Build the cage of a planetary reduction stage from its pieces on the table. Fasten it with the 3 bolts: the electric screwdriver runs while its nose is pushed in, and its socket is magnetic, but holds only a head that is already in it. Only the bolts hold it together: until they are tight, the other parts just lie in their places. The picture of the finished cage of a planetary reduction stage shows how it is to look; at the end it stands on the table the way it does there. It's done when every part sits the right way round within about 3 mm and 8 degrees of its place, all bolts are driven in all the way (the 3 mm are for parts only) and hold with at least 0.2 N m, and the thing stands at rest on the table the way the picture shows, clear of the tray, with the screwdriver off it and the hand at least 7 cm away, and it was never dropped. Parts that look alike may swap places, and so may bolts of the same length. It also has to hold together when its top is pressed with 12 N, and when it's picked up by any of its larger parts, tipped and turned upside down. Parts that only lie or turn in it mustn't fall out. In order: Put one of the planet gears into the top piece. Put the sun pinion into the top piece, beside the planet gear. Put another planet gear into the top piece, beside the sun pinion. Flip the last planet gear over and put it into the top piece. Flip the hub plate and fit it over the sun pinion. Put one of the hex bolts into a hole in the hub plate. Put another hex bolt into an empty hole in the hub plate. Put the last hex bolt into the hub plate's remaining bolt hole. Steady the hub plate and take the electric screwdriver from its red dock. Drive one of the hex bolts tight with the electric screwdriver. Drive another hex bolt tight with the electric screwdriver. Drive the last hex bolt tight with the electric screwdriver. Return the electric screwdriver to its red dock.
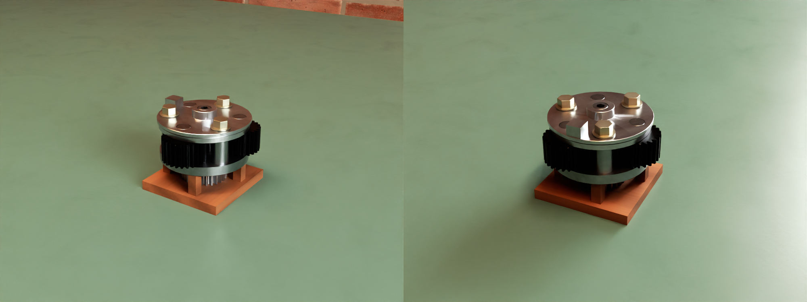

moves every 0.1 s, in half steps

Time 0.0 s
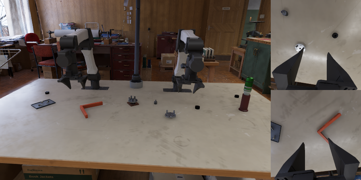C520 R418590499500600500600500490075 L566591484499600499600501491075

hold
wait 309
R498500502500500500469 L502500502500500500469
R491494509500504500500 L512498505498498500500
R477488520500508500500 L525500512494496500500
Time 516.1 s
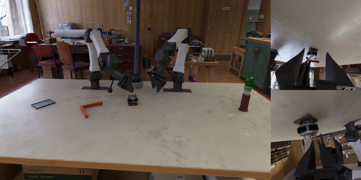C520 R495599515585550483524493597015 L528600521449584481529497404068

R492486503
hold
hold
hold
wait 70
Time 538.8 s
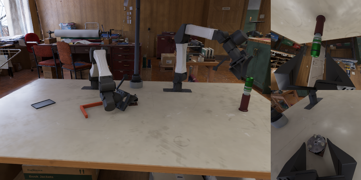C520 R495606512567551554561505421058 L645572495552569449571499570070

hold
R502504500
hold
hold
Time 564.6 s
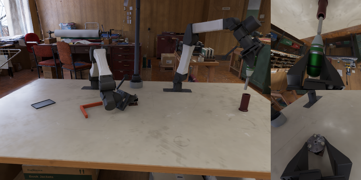C520 R495607512566553552560504420056 L651555488552570451571497570036

L464474503494506494500
L430468507491512493500
L409468511491518493500
L399472512491520493500
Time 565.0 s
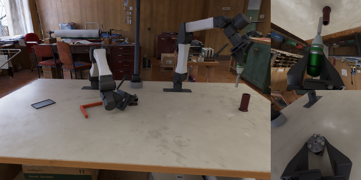C520 R495607512566553552560504420056 L637552490548569445577497564036

L397476512489522493500
L395478514489524493500
L393480514490526495500
L393482512490530495500
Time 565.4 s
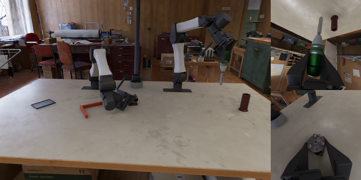C520 R495607512566553552560504420056 L616550494539567437586498551036

L391484512490532495500
L389486512488534495500
L389488512488538497500
L391490512490540497500
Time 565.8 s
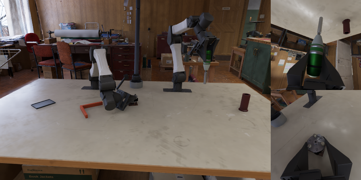C520 R495607512566553552560504420056 L594550498523564427596498529036

L394492510490540497500
L396492510488542499500
L400494509488542499500
L400492509488544499500
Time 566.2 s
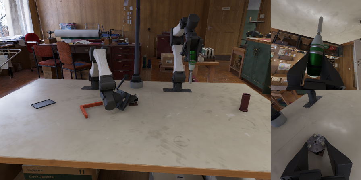C520 R495607512566553552560504420056 L574551502503563422600499502036

L400492508488544501500
L402492505488542501500
L400492506486542503500
L396492506486544503500
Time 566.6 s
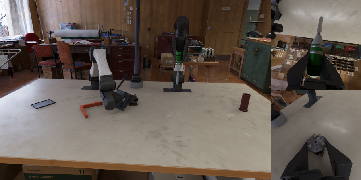C520 R495607512566553552560504420056 L556553506481562424597499475036

L394494506486544505500
L390496506486542507500
L388498508486542507500
L382500511488542507500
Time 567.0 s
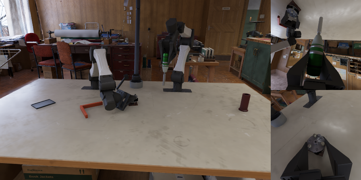C520 R495607512566553552560504420056 L537556510459560431586499449036

L380500511489538509500
L378502511489536509500
L382504511489532511500
L388506510491528511500
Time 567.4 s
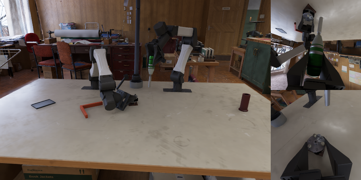C520 R495607512566553552560504420056 L516560514443558441572499430036

L402506507491522511500
L418504504493518511500
L436500503493512511500
L454494499493508511500
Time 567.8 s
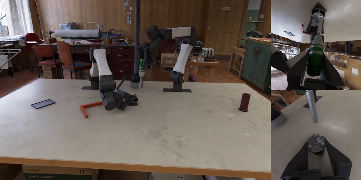C520 R495607512566553552560504420056 L504564517436556448563500422036

L467490494
hold
hold
hold
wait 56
